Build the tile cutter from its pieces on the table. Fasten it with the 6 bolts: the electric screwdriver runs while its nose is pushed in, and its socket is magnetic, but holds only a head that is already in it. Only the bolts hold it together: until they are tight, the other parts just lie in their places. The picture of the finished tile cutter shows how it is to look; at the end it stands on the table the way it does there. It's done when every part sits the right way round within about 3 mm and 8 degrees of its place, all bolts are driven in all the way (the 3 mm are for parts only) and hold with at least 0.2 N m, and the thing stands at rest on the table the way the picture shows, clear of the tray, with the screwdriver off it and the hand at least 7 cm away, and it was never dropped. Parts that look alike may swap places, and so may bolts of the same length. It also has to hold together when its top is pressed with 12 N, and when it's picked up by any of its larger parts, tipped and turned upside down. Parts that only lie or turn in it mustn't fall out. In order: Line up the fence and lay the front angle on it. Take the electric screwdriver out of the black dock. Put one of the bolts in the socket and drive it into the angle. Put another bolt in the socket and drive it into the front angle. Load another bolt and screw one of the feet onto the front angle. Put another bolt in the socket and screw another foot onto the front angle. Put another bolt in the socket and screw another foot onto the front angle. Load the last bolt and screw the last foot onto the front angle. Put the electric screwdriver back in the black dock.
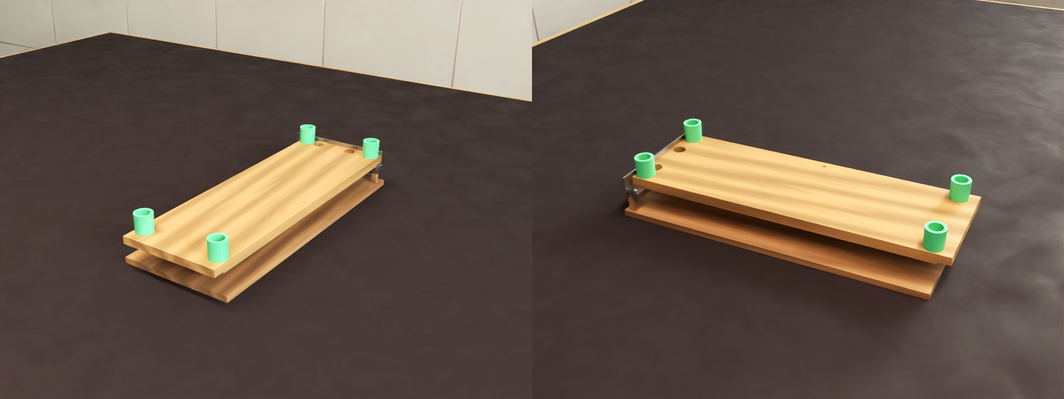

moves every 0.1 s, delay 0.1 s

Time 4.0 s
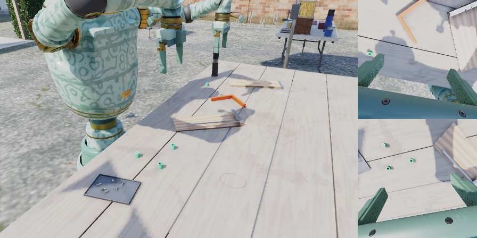C528 R495566463501600500541500591110e449507406 L548575560498600499455498411110e510541618

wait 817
L506502499499499500500
L516507498498496500500
L528513497498493501500
R499499500 L537520497498491501500e511508484
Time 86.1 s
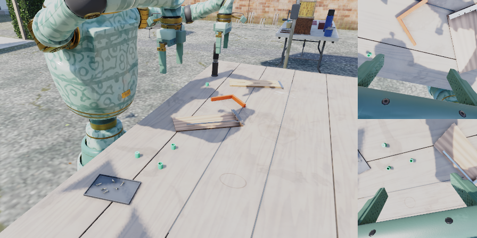C528 R495566463501600500541500591110e449507406 L549576560498600498456497410110e511542617

L543526499498489500500
L545532504499488499500
L543536508500489499500e511513480
L538537511502490499500
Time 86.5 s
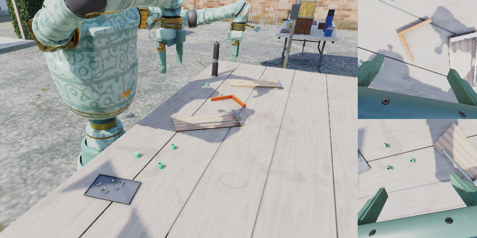C528 R494566462501600500541500591110e449507406 L568587559497600495472494404110e516546609

L530533512503492498500
L522528511503493498500
L513518508502496498500
L506508504
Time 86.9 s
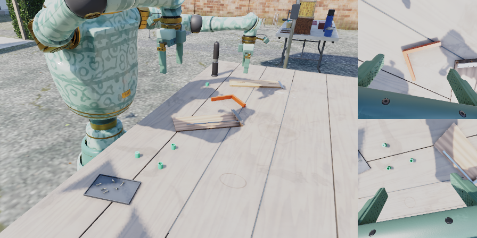C528 R495566462501600500541500591110e449507406 L581602564497600497484497401110e520551601

hold
hold
hold
hold
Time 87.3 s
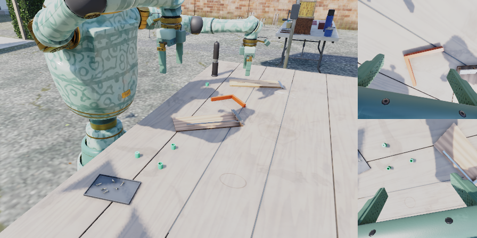C528 R494566462501600500541500591110e449507406 L583604565498600498485498401110e520552600

hold
R499500501
R498500504502502500500
R497501508505503501500
R495501511507505502500e500505498
R494501515509507504500
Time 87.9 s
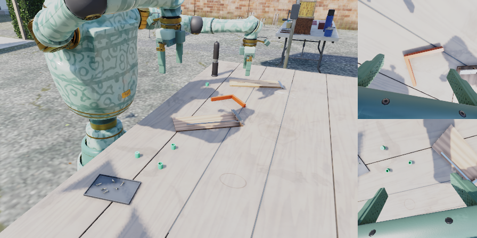C528 R494567464500600503543497590110e449509405 L583604565499600498485498401110e520552600

R492500520512510505500e500507496
R490498524515512506500
R488497528517514508500e499512494
R487495531519517511500
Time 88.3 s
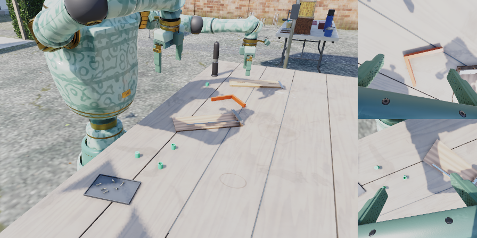C528 R491567472495598520556486582110e449512404 L583604565499600498485498401110e520552600

R488489533520519513500e499515493
R487484535522521516500e497516492
R487479535524523520500e497518492
R488472535525524524500
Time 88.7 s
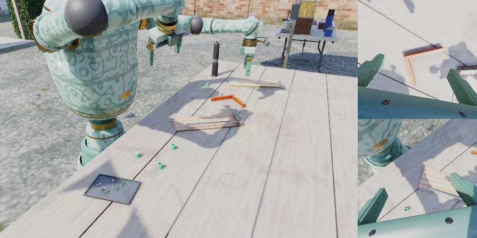C528 R485563486487586549579479558110e449518401 L583604565498600498485498401110e520552600

R491467532526526529500e496525491
R496459528527527533500
R499453523528527539500e493525490
R504450516529525544500
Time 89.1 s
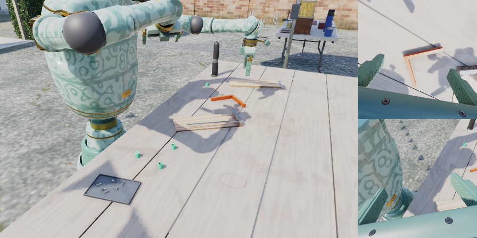C528 R481550500483555582598502519110e447527397 L583604565498600498485498401110e520552600

R512449507529524548500
R518449498529522552500 L500499500
R524451489531520557500
R531457479532517559500
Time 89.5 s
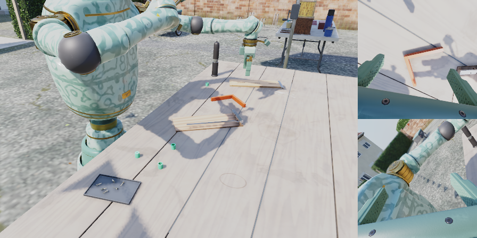C528 R485528504494508600577564499110e444537394 L583604565499600498485498401110e520552600

R538465469534515562500
R545476461536513565500
R550491454538512566500
R554508448539513566500
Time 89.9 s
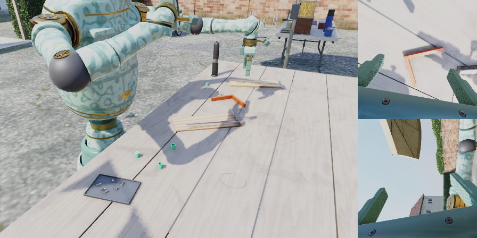C528 R500512492528470591501595531110e437547390 L583604565498600498485498401110e520552600

R554527446536515562500
R550544447531518557500e487520500
R543557450524520552500e489514500
R531563455516520547500e493510501
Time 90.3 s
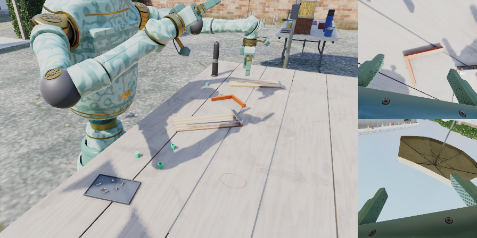C528 R521519473568473568448547571110e431556389 L583604565499600498485498401110e520552600

R520569459510520543500
R510572461506519541500e497506500
R499570464503517539500e498505500
R488566468500515537500e498504501
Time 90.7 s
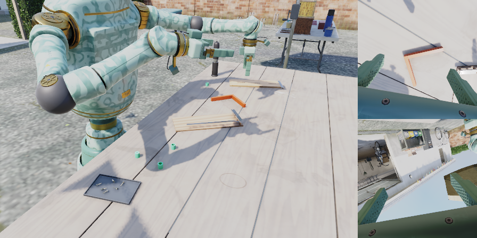C528 R534550452590521539462491592110e428560389 L583604565498600498485498401110e520552600

R480562471499513536500e499503501
R473555474498511534500e499502500
R468550476497509532500e499502500
R466542479496507529500e500502501
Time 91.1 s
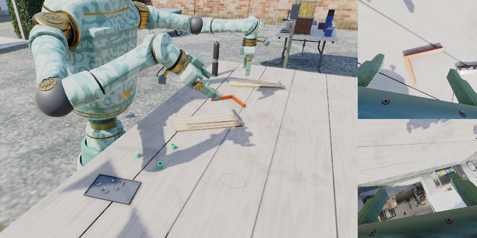C528 R527576439573564523489478597110e427562389 L583604565498600498485498401110e520552600

R464536481495506527500e500502501
R464530482495504526500e501502501
R466524484495502523500e501501501
R468519485495501520500e500501501
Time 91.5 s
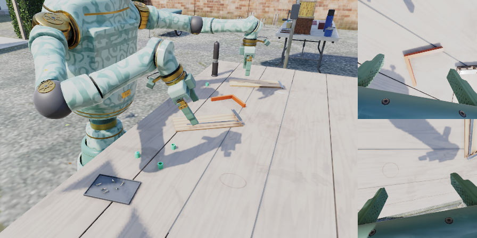C528 R512593431544589513506483598110e426563390 L583604565499600498485498401110e520552600

R470515486495501518500e500501501
R473512487495500516500e501502501
R477509488495499514500e501501500
R480506490496499512500e501501500
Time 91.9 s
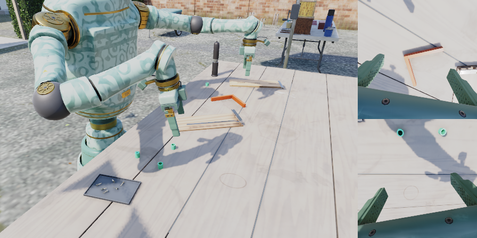C528 R500600425520598506510491599110e425564390 L583604565499600498485498401110e520552600

R483504491496498510500
R487503492497498508500e501500501
R490502493498499506500
R492502496498499504500e500502501
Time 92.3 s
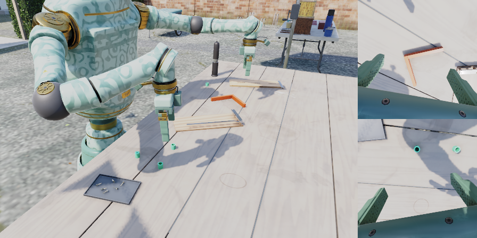C528 R493602421505600501509498600110e425564390 L583604565499600498485498401110e520552600

R495501497499499503500
R498500499
hold
hold
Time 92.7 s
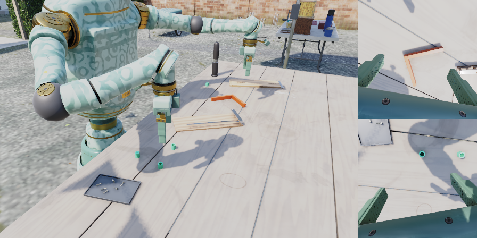C528 R491603419501600500508500600110e425564390 L583604565498600498485498401110e520552600

R499500500
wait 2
B500504500
B501513500
B503523499
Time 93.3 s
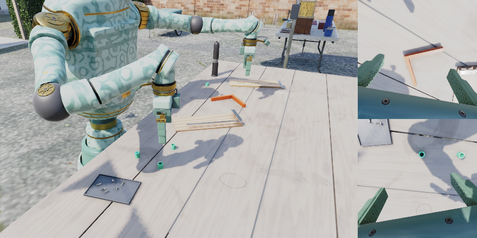C528 R491603420501600500508499600110e425564390 L583604565499600498485498401110e520552601

B504533499
R501499502 B504541499
B505549499
R500499501499500500500 B505555499
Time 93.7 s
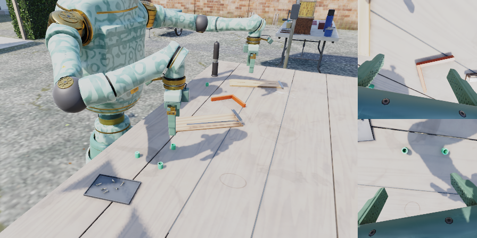C528 R499603433501600500508500600110e432564401 L592604578499600498485498401110e527552612

B506560499
R500499502 B506560499
B506560498
B506559498
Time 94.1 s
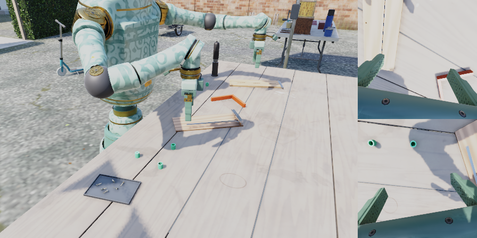C528 R511603454501600500508500600110e444564422 L605604599498600498485498401110e540552632

B505553499
B505549499
B504540499
B503530500
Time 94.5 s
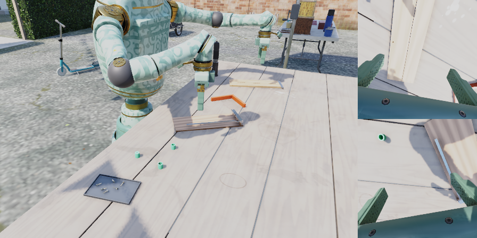C528 R523603473501600499509501600110e456564442 L617604618498600498484498401110e552552652

B502521500
B501510500
hold
hold
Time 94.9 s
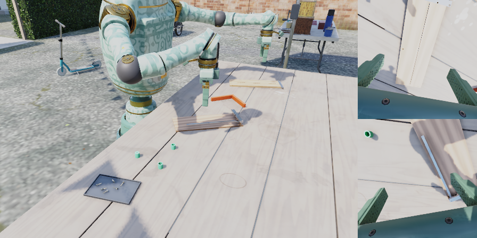C528 R526603480501600499509501600110e461564450 L620604624498600498484498401110e557552660

hold
hold
hold
hold
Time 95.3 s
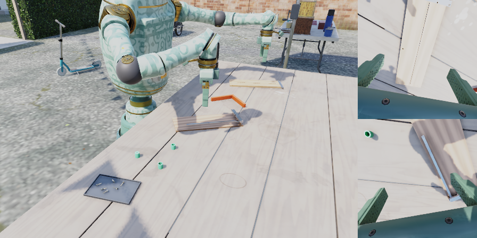C528 R526603479501600500509500600110e461564450 L620604624498600498484498401110e557552660

hold
hold
hold
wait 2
R499495501e499477494 L499495500
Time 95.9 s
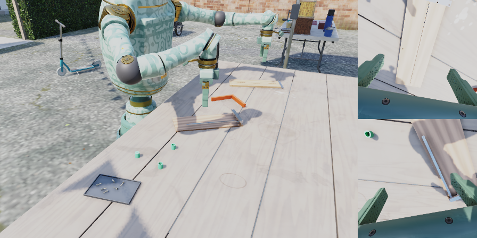C528 R526603479501600500509500600110e460564450 L620604624498600498484498401110e557552660

R499488501e498452490 L499487500
R499482499e497445492 L499482500
R499485499e498456496 L499486501
Re500471498 Le499498496
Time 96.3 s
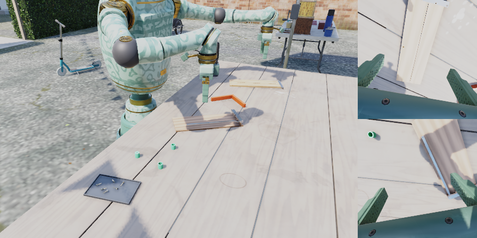C528 R526598479501600499509501600110e460549448 L620598624499600498484498401110e557548659

hold
hold
L500499500
hold
